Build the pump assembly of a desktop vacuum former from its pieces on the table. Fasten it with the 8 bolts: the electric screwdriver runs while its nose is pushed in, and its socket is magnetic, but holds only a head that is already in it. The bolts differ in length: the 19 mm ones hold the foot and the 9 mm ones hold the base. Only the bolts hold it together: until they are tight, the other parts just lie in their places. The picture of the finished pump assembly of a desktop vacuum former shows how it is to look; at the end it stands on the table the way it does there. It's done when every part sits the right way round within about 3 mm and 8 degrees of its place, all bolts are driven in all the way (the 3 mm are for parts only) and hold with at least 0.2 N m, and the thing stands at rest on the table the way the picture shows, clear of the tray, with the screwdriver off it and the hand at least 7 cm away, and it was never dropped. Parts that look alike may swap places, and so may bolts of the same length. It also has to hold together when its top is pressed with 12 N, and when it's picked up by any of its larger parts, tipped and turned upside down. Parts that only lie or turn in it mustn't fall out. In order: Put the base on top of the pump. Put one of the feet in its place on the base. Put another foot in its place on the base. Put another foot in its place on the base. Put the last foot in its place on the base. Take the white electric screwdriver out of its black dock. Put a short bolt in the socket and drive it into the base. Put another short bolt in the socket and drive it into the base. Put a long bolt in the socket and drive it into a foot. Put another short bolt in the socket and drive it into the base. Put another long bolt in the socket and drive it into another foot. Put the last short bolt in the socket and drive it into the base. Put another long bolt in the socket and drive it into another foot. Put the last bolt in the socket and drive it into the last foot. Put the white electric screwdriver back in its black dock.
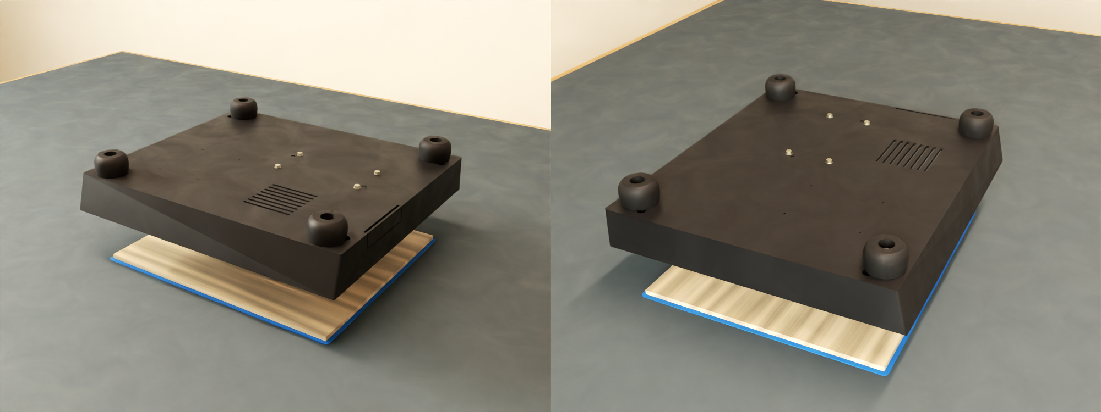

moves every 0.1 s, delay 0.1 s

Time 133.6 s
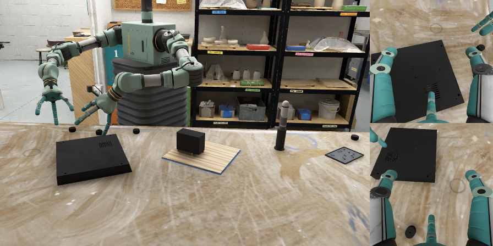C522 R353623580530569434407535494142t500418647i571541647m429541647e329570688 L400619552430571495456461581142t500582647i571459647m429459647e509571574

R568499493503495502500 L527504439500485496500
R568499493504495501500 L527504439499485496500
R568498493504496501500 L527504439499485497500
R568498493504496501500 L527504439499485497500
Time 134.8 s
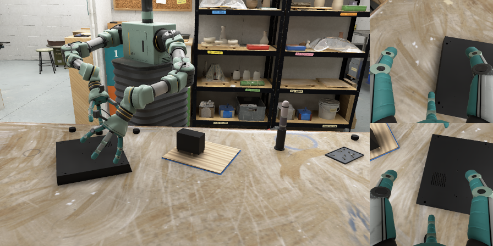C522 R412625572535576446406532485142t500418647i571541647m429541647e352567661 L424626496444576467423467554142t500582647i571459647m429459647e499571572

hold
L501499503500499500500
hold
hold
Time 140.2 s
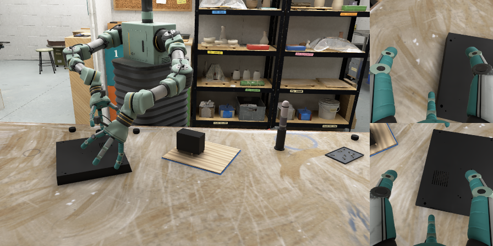C522 R413632572535577446406532485142t500418647i571541647m429541647e353570661 L424632495446576465422468553142t500582647i571459647m429459647e498574572

R502515497500500500500 L498515507
R503511496 L498510508
R504506493 L497505511
R504502492 L496501513
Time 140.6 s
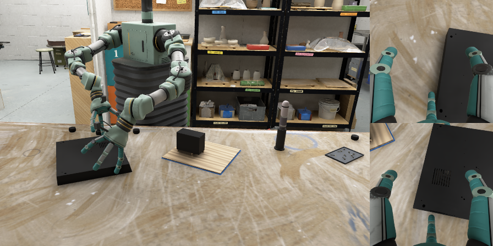C522 R414636571535577446406532485142t500418647i571541647m429541647e355574660 L424637496446576465422468553142t500582647i571459647m429459647e497577573

R504500491 L496499513
R504498492 L496498512
R504498493 L496498512
R504498494m503498501 L496499512
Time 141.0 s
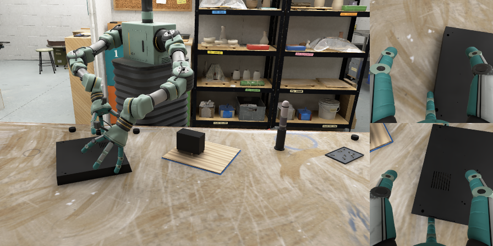C522 R415637567535577446406532486142t500418647i571541647m425543645e358575658 L423637499446576465422469554142t500582647i571459647m432456647e499577573

R503498495m506498502 L496499511m496503499
R502498496m509496504 L496499510
R502498497m511495505 Lm492505498
Rm513494506 Lm489506498
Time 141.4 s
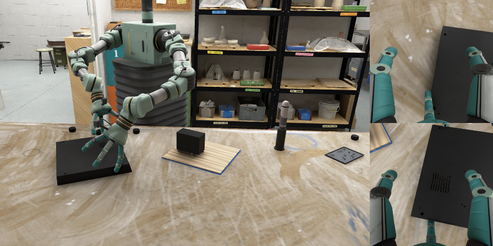C522 R416637566534578447406532486142t500418647i571541647m421544643e361574657 L422637501446576465422470555142t500582647i571459647m437453648e500576573

Rm515494507 Lm487506497
Rm517493507 Lm486507497
Rm519493508 Lm485508497
Rm521492508 Lm484508496
Rm522492509 Lm484509496
R502498499m524491509 Lm484509496
Rm525491509 Lm483509495
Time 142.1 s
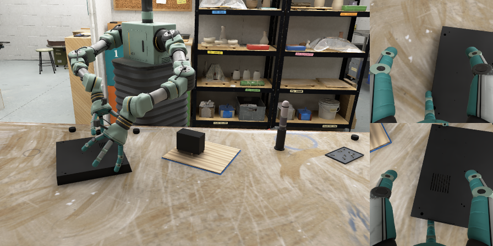C522 R416638566534578447406532487142t500418647i571541647m421544643e361574657 L422637501446576465422471556142t500582647i571459647m435454648e500576573

Rm526490509 Lm482510495
Rm527490509 Lm482510495
Rm529489509 L497502507m481510494
Rm530489509 Lm481511494
Rm531488509
Rm532488509 Lm481512494
Rm532487509 Lm480512493
Rm533487510 Lm480513493
Rm534487510 Lm479513492
Rm535486509 L496502508504497502500m479513492
Rm536486509 Lm478513492
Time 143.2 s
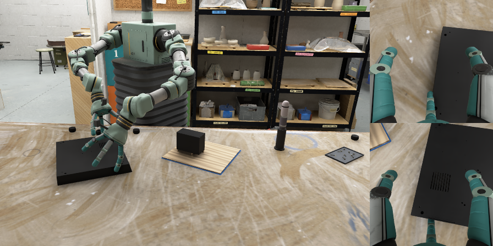C522 R415638566533579448406532488142t500418647i571541647m424543645e361574657 L422636501446576464423471557142t500582647i571459647m432457647e501576573

Rm537486509
Lm478513492
Rm538485509
R502496497495497499500m539485508 L497503512504498502500m479513492
R500497497495495499500 L499503515504500502500
R494497498495491499500m540484508 L502503522505504502500m479514492
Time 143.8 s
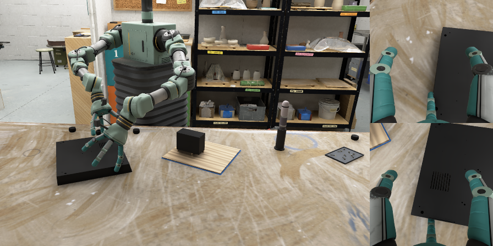C522 R415638567533579449406531488142t500418647i571541647m425543645e361574657 L422636500445576464423471557142t500582647i571459647m429458647e501576573

R489497499495486498500 L505504529505508501500
R485497499495483498500m540485508 L506504535505511501500
R483497499495481498500m541486508 L506504538505512501500
R486496499495483498500m541488507 L504503535505511502500m482516493
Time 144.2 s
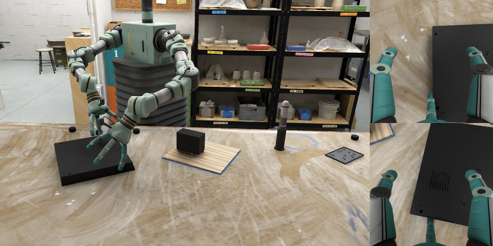C522 R412638568539579453408532478142t500418647i571541647m426539646e359574658 L425637505442576470429472565142t500582647i571459647m427457646e506576574

R491496499495486498500m541489507 L502503529505508502500
R497496498m540489506 L499503521m487519496
Rm538488506 Lm489520497
Lm492522499
